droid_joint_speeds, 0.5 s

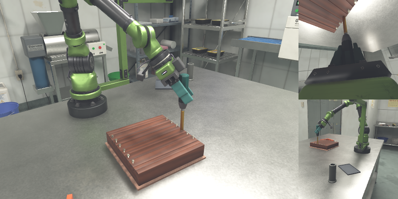R joints 39 19 56 116 -1 22 -38, 449 146 173, 47 39 -79, -65 76 -1, 32. Camera 847 -312 432, -72 56 -41, 62 78 -2

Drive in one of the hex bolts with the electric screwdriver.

[0.00, 0.00, 0.00, 0.00, 0.00, -0.01, 0.00, 1.00]
